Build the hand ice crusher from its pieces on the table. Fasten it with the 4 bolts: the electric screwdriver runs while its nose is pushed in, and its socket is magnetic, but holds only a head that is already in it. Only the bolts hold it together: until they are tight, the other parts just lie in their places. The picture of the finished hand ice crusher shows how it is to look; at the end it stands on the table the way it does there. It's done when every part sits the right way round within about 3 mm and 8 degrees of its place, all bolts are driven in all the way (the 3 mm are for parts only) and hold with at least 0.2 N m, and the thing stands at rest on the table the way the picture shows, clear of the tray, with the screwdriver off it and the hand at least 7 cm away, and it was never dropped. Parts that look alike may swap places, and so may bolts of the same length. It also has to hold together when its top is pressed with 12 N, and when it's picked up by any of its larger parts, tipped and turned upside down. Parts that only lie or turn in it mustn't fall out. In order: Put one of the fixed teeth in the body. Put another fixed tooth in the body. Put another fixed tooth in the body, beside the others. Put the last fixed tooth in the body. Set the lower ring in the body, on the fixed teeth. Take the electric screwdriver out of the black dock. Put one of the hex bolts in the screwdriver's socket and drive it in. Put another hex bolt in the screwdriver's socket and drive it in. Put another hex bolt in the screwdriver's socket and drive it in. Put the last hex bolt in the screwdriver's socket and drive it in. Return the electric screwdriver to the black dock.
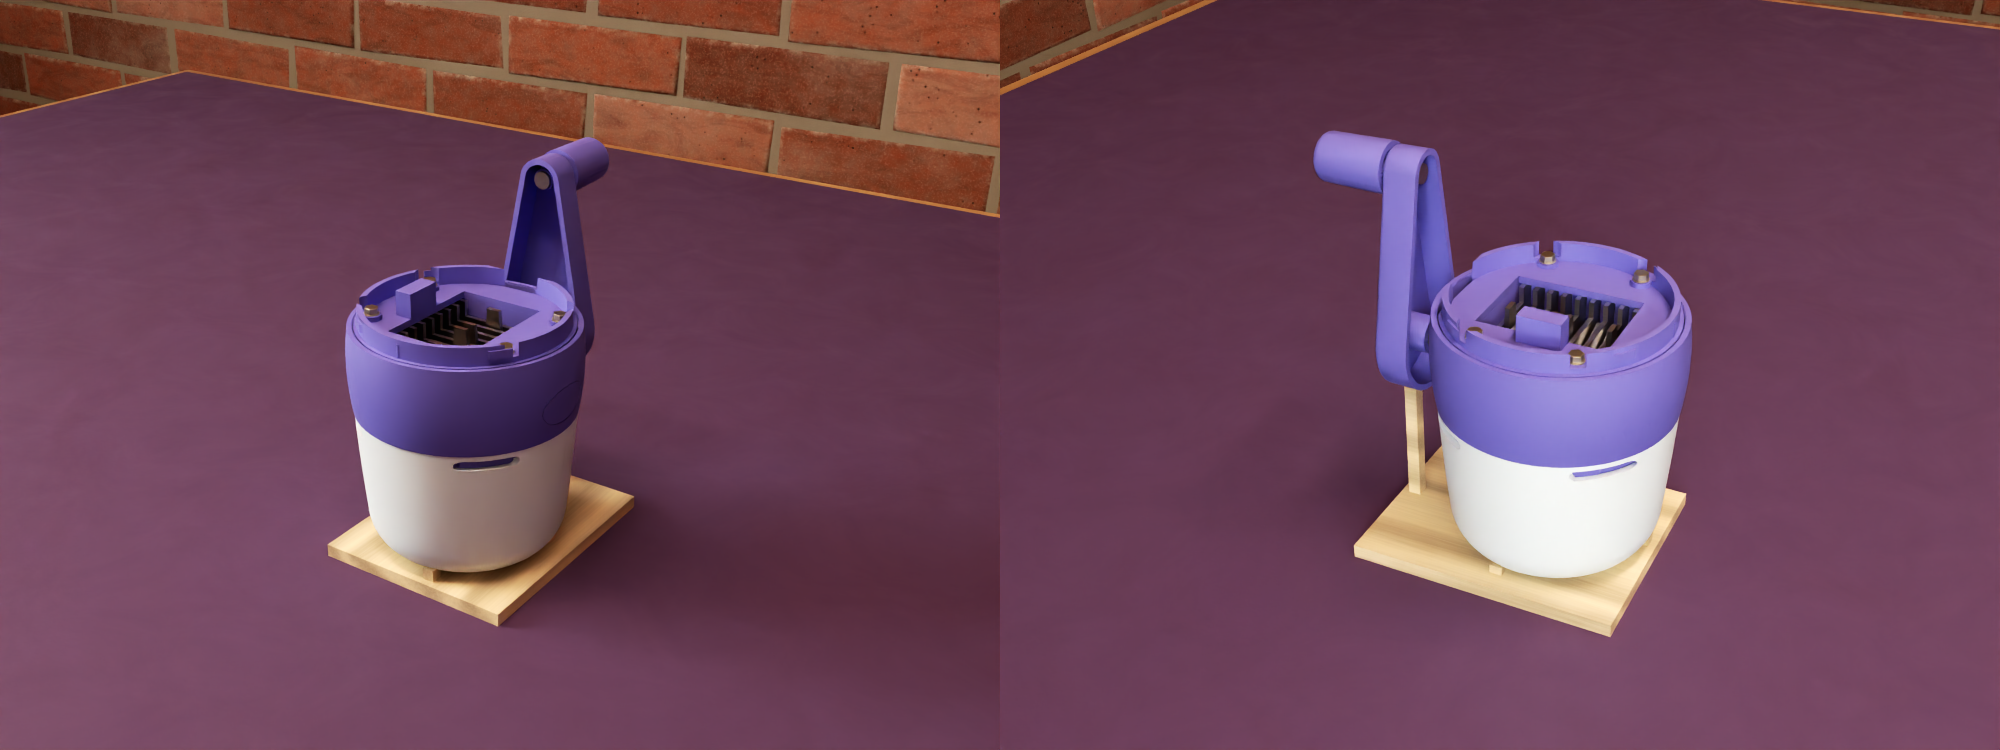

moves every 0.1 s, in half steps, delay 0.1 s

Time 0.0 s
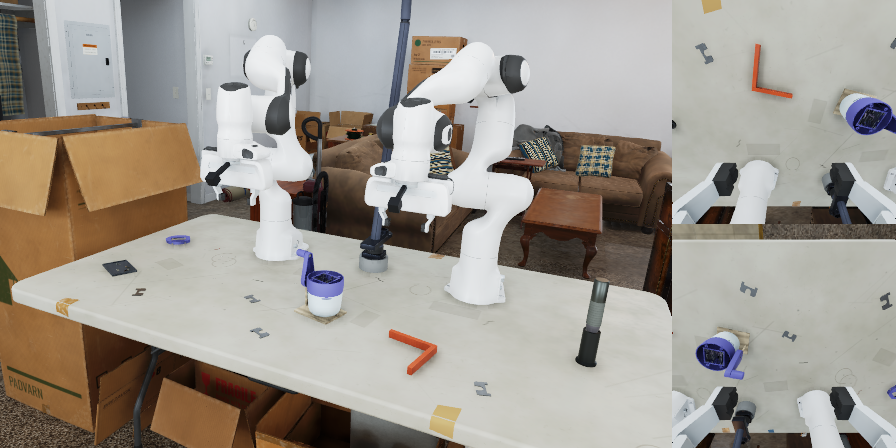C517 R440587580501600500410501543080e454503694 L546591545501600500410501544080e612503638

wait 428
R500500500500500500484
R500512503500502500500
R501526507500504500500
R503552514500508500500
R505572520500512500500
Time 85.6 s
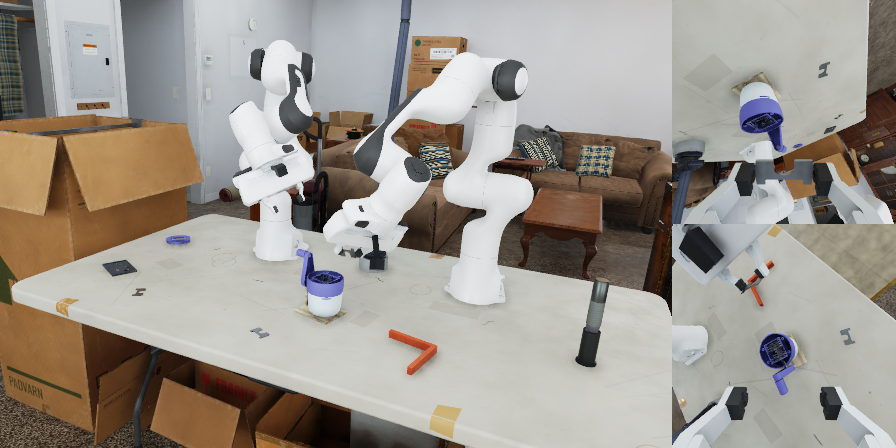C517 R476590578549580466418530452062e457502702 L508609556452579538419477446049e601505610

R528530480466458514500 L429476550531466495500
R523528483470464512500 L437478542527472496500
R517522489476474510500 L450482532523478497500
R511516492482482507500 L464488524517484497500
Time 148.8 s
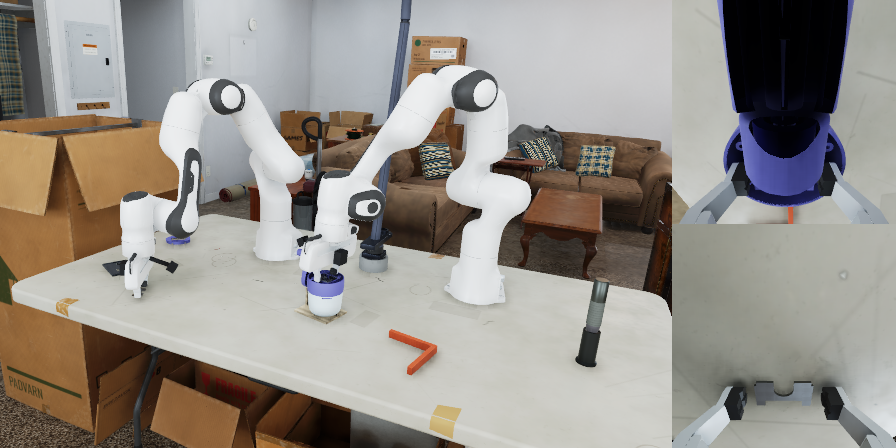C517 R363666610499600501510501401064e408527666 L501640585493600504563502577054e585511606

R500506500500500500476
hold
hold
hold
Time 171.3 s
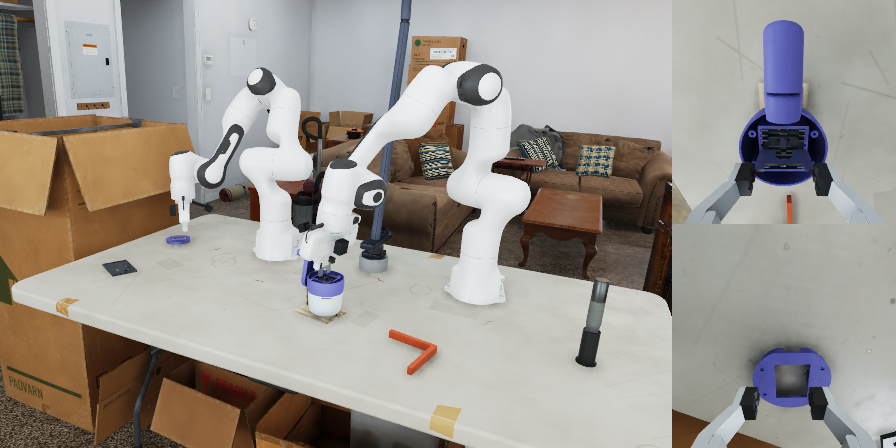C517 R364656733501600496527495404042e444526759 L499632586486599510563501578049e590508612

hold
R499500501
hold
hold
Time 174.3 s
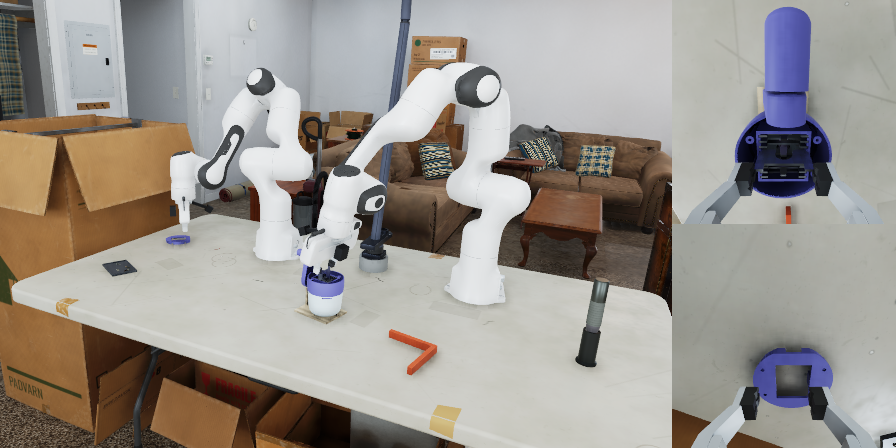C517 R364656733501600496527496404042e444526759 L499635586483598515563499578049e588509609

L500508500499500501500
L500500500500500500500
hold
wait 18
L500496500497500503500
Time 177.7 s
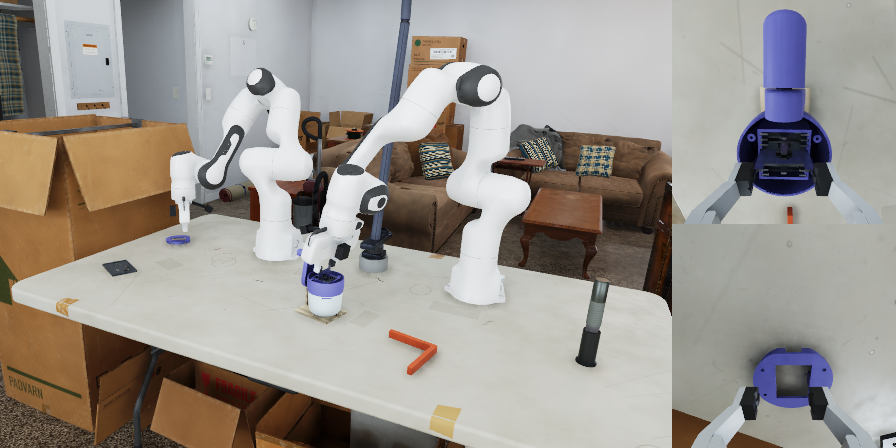C517 R364656733501600496527496404042e444526759 L499634586480597513563502578049e589508611

L500508500
L500508500
L500508500
L500508500
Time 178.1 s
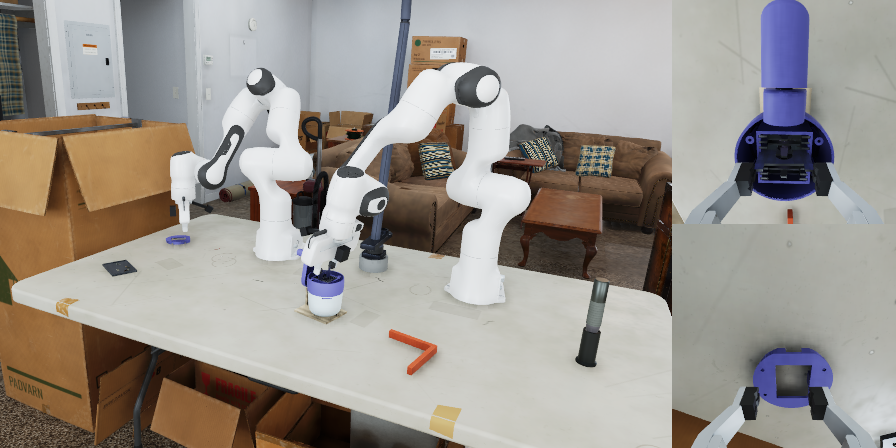C517 R364656733501600496527496404042e444526759 L499636586480597513563502578049e588509609

L499510499
L499510499
L500510500
L500510500
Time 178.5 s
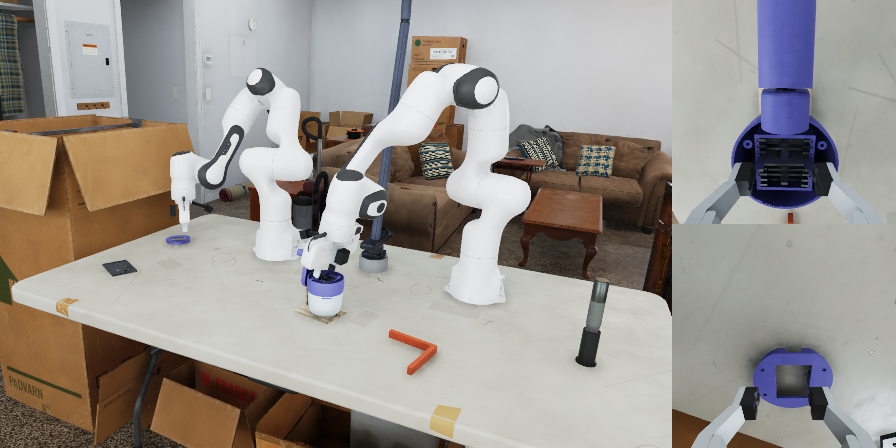C517 R364656733501600496527496404042e444526759 L499638585480597513563502578049e587510608

L500510500501500499500
L500510500503500497500
L500506500
hold
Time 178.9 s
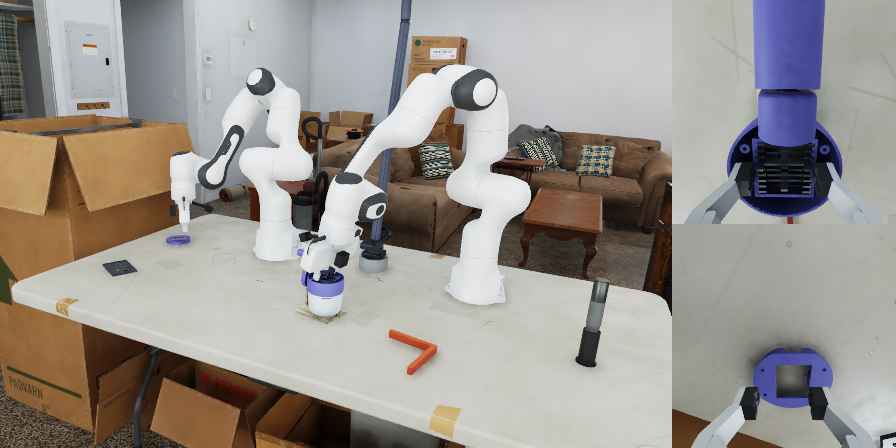C517 R364656733501600496527496404042e444526759 L499640585482597514563500578049e585511607

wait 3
L500500500500500500515
L500500500500500500505
hold
hold
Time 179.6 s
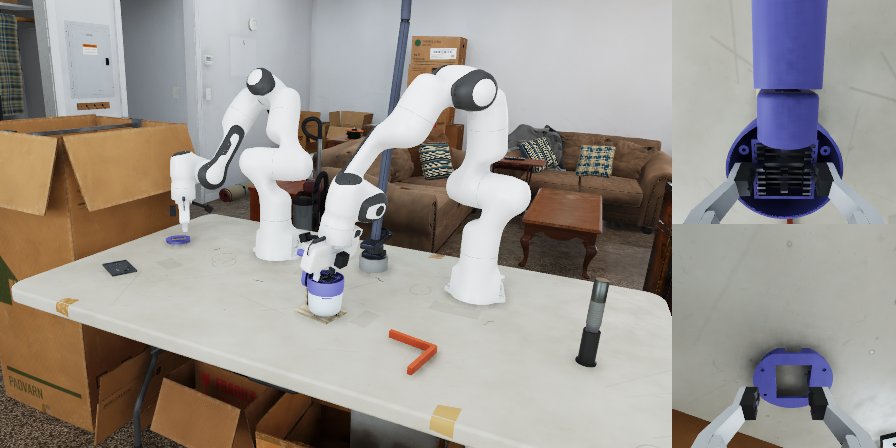C517 R364656733501600496527496404042e444526759 L499640585482597514563501578054e585511607

hold
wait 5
Le506502489
hold
hold
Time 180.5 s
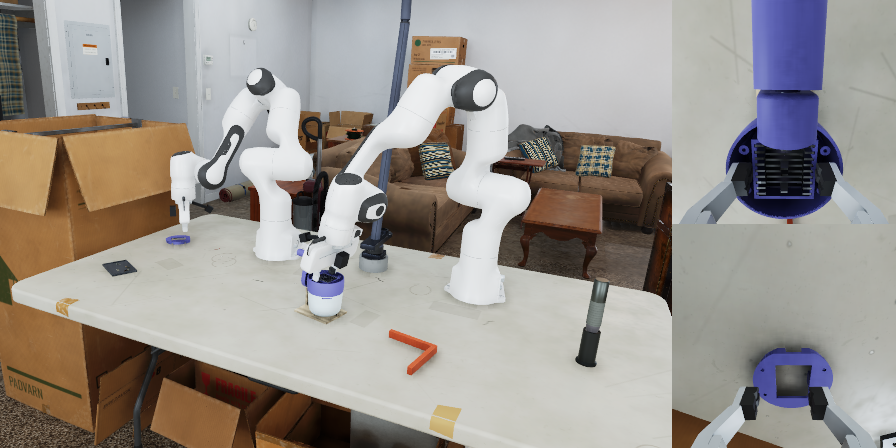C517 R364656733501600496527496404042e444526759 L499640585482597514562501578054e586511605

hold
hold
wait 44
R493506504
R480512508
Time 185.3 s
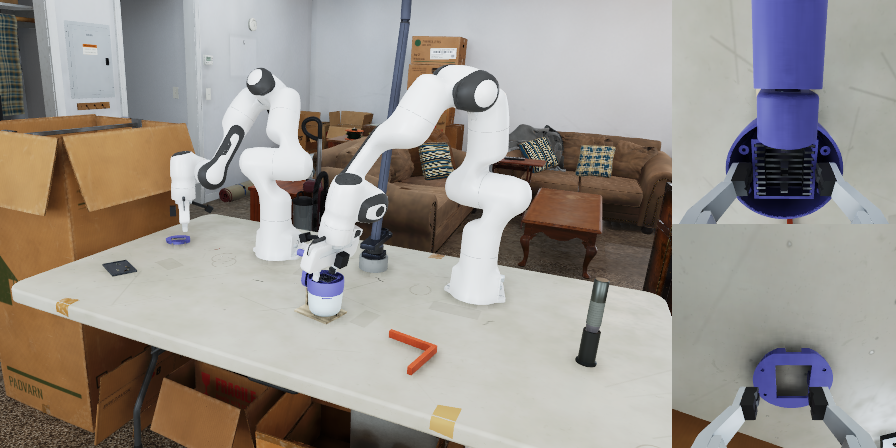C517 R363657734501600496527496404042e443527759 L499640585482597514563501578054e586511605

R472520511
R466524514
R473526512501500501500
R483526508
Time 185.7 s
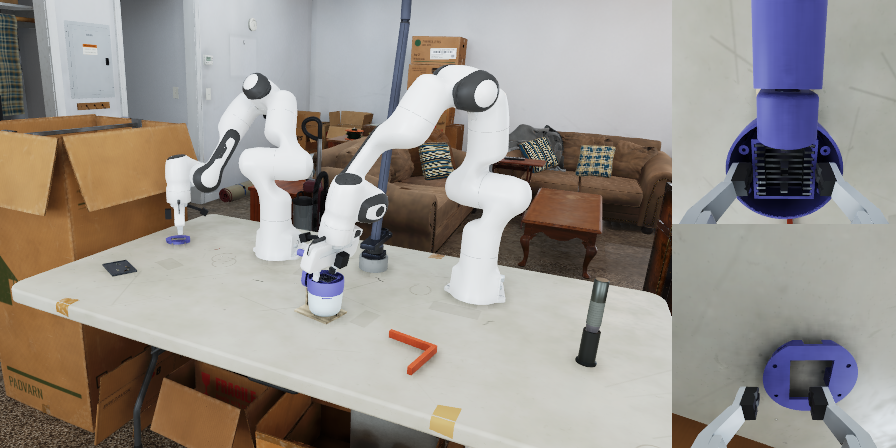C517 R357661736501600496527496404042e438533764 L499640585482597514563501578054e586511605

R494524503
R497522500500500500472
R500514500
R500506500
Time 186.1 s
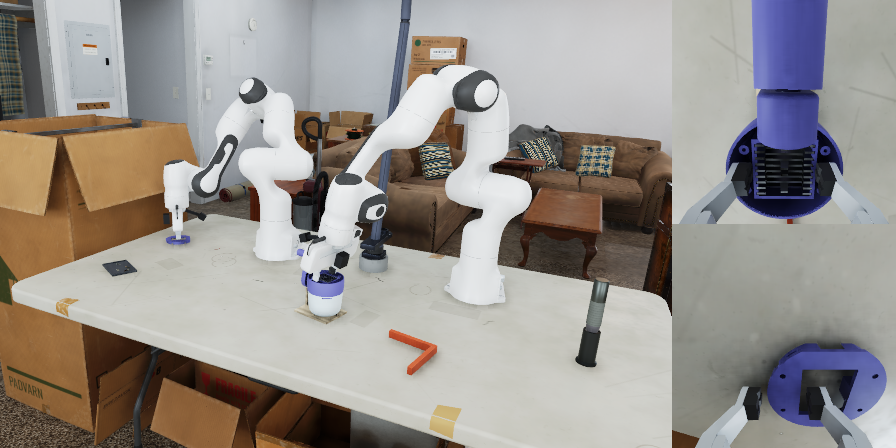C517 R356666737501600496527496404026e435536766 L499640585482597514563501578054e586511605

hold
hold
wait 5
Re520524523
hold
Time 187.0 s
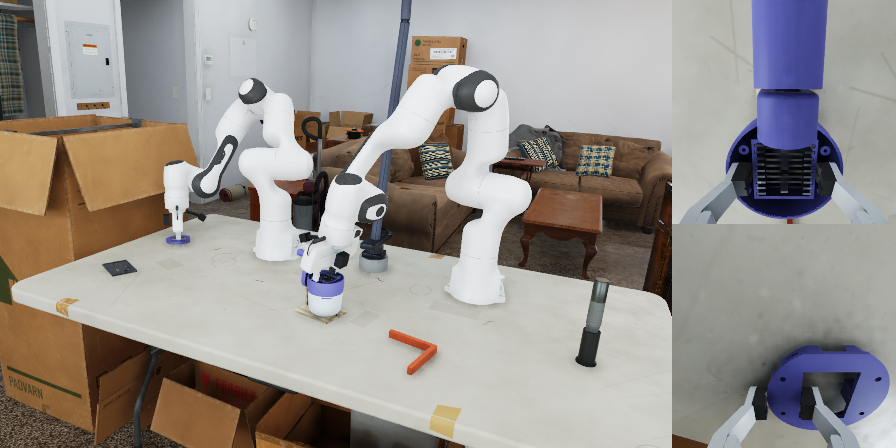C517 R356666737501600496527496404026e437538767 L499640585482597514563501578054e586511605

hold
hold
hold
hold
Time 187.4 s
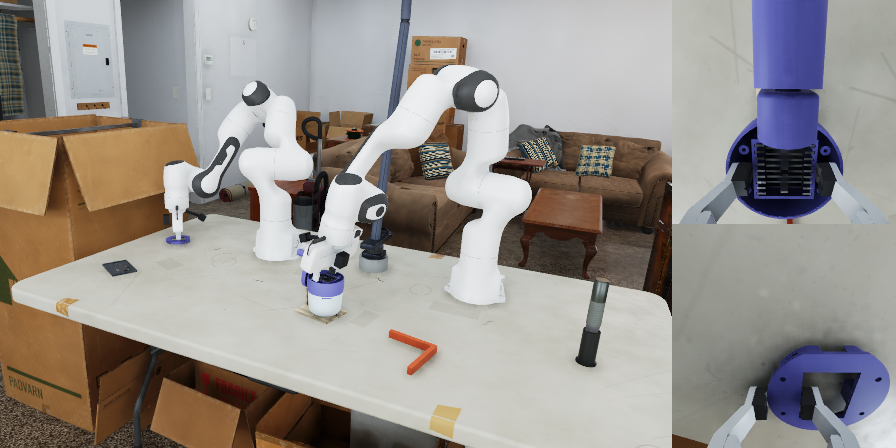C517 R356666737501600496527496404026e438539769 L499640585482597514563501578054e586511605

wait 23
R504498499
R511488494
R523476489
R536464482499500499500
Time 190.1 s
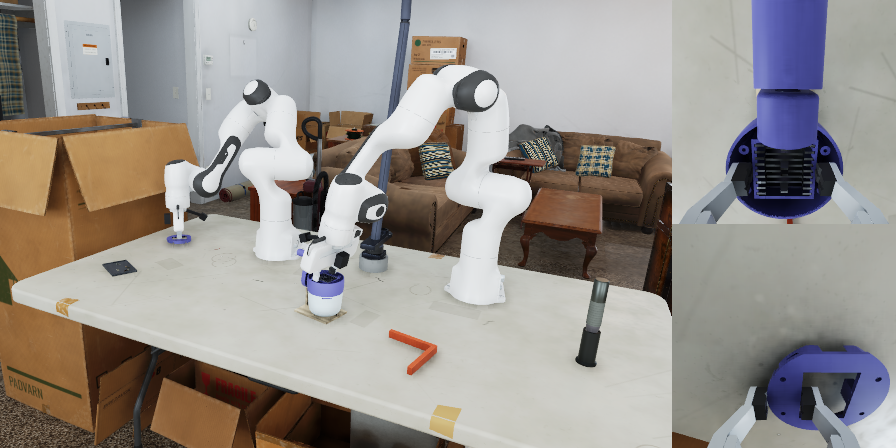C517 R359663735501600496527496404026e440536767 L499640585482597514563501578054e586511605

R540450481497502494500
R530428488496506490500
R518408493493508484500
R513400490493508482500
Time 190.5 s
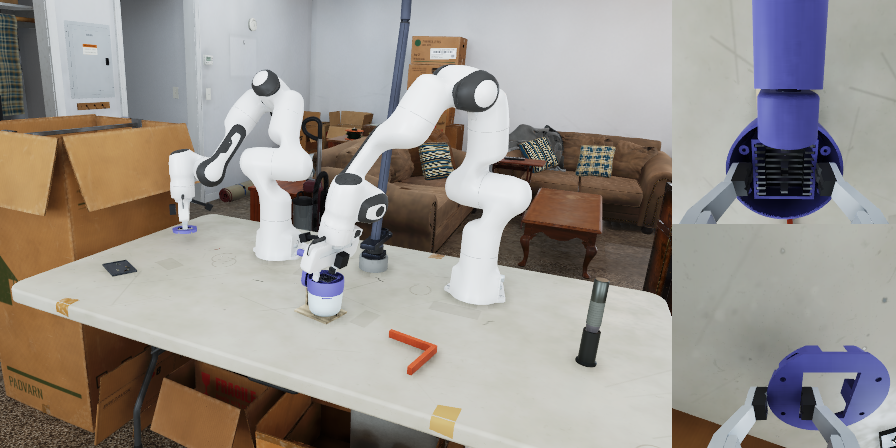C517 R365649733506600494523492403026e451526760 L499640585481597514563501578054e586511605

R512400480493506482500
R509406466493506482500
R508410453492508480500
R505416442493508479500
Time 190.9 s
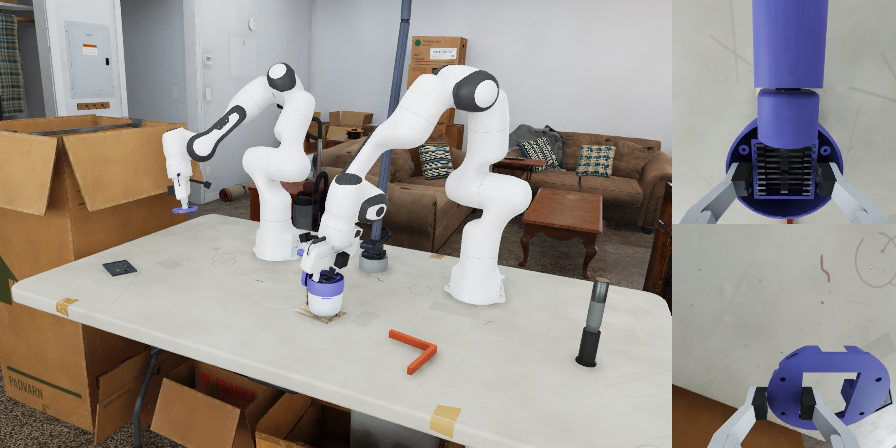C517 R367630726518598488517485402026e460522755 L499640585482597514563501578054e586511605

R502422434495508480500
R501430424495508480500
R501434418493506482500
R499436417493506482500
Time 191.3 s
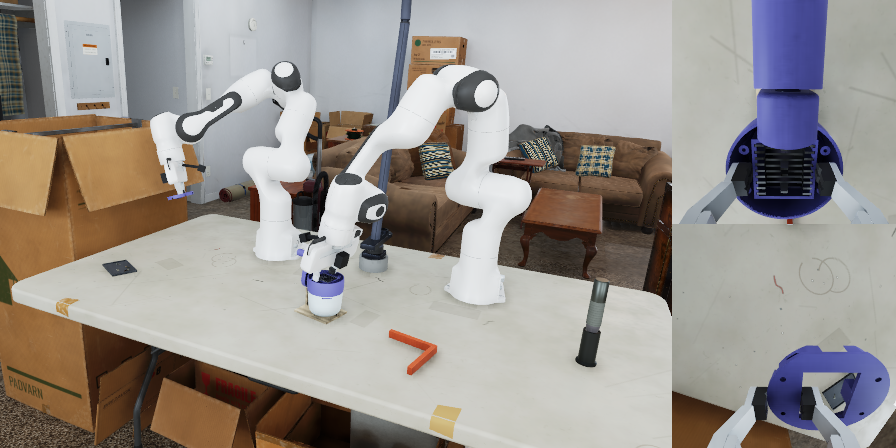C517 R368615711530594484509481402026e458521754 L499640585482597514563501578054e586511605

R501438415493506482500
R505440414495506480500
R511440414495506480500
R518444412495508480500
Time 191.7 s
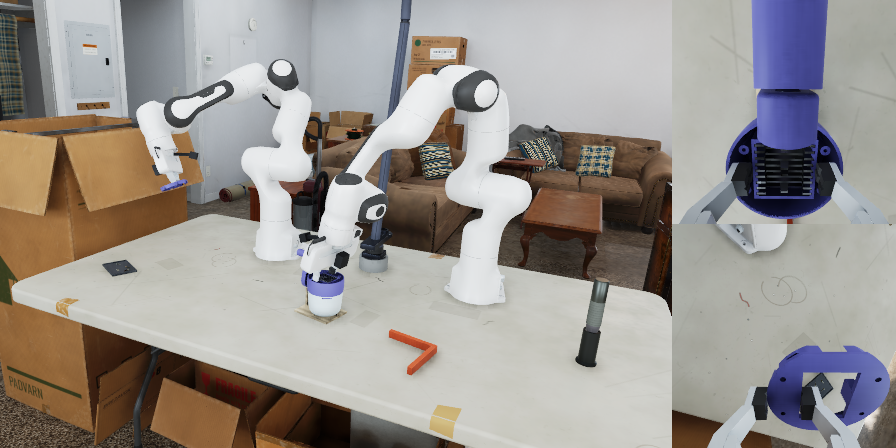C517 R369601691542588479500476403026e452518751 L499640585482597514563501578054e586511605

R526450413495508480500
R536456414495506480500
R543458416495506480500
R552464416496508479500
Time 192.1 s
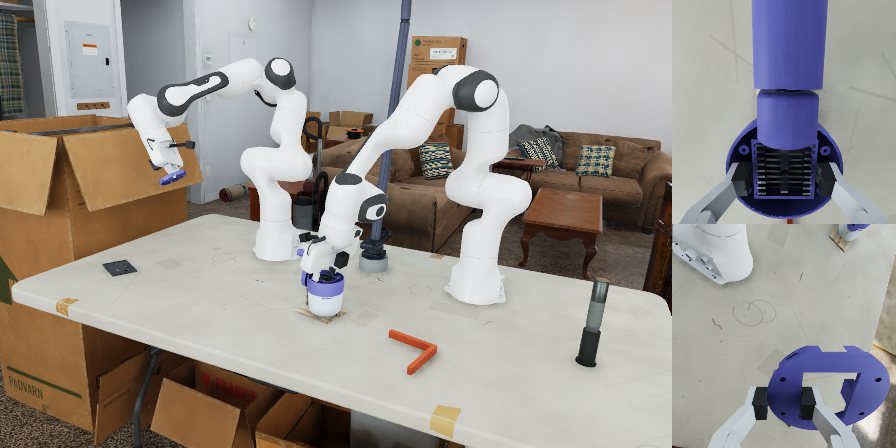C517 R376593676551582475493475404026e448517749 L499640585482597514563501578054e586511605

R557468416496508479500
R563474419495506477500
R566476424493506479500
R573480429495506480500
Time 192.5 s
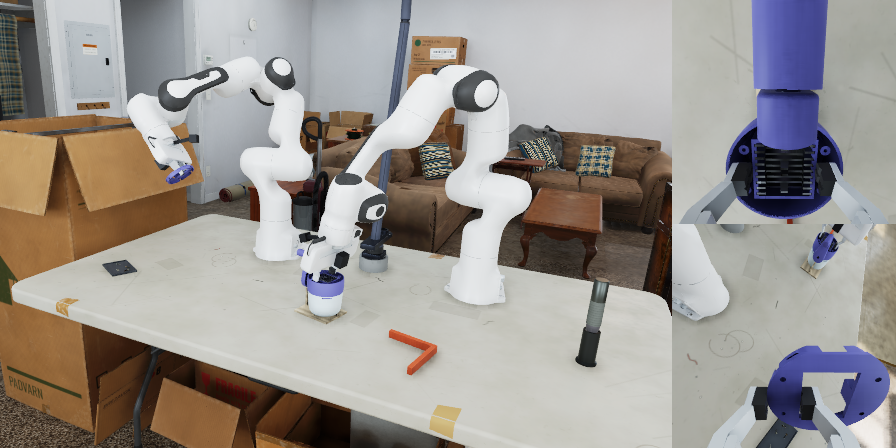C517 R390587657562572469483474405026e446517748 L499640585482597514563501578054e586511605

R576482431497506480500
R578488431497504480500
R580490436496504479500
R583492439495506480500
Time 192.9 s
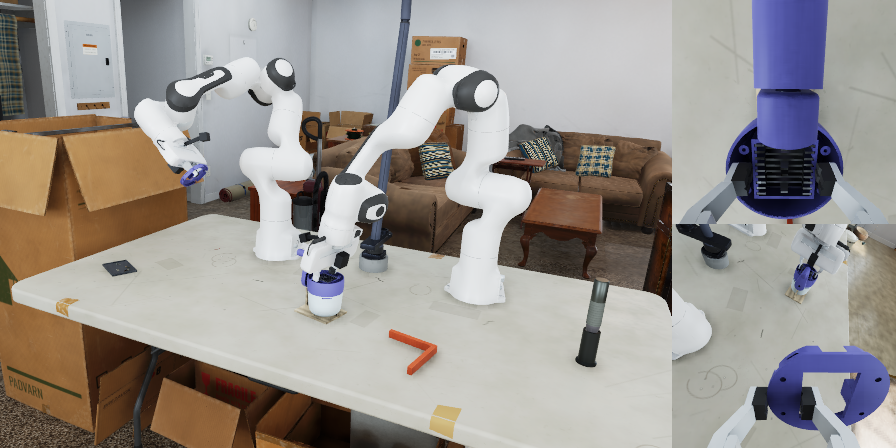C517 R407585643571562467476476406026e445517748 L499640585482597514563501578054e586511605

R581494440496506482500
R584496440497506483500
R584496440499504482500 L500496500
R584498440497504480500 L500482500
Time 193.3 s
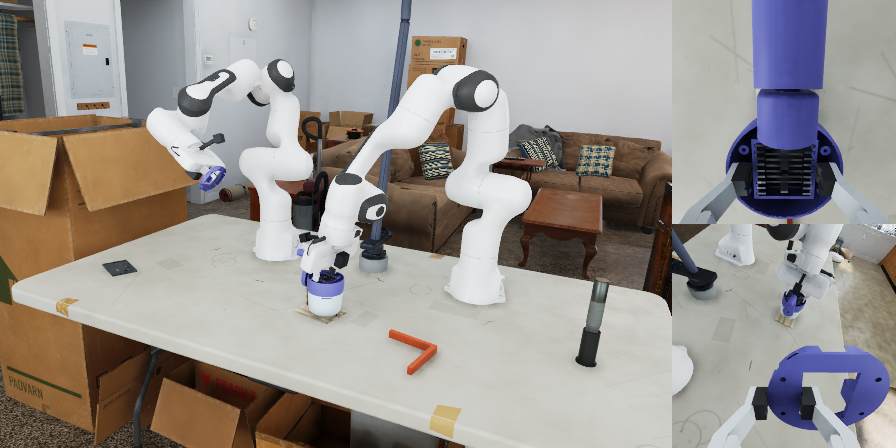C517 R422584632576554464471479407026e442518749 L499640585482597514563501578054e586511606

R584500440497504480500 L500466500
R584502440497506480500 L499448501503500506500
R583502441499504482500 L497434500507498513500
R583502441499504482500 L497420497512494524500
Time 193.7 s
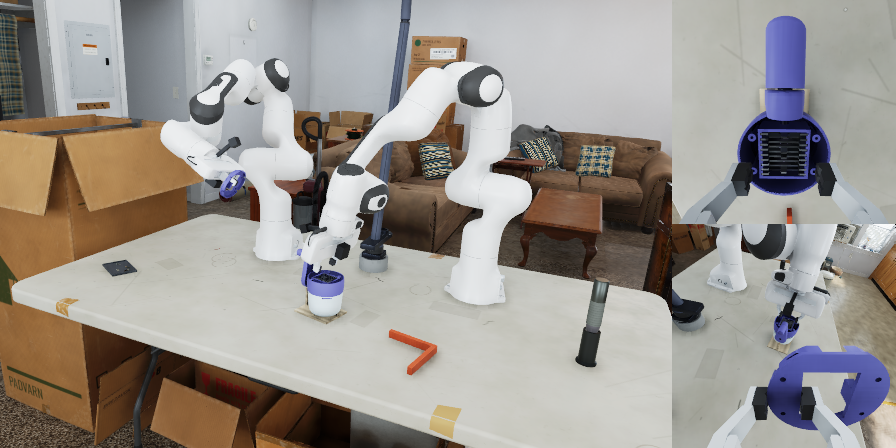C517 R439585620582543462466483408026e435516744 L499629586477596516562502578054e592507612

R583504439497504480500 L502414487518492536481
R580508436497504480500 L509420466524490544500
R580510436499504482500 L516432445526490547500
R578508434499504482500 L520444429526492547500
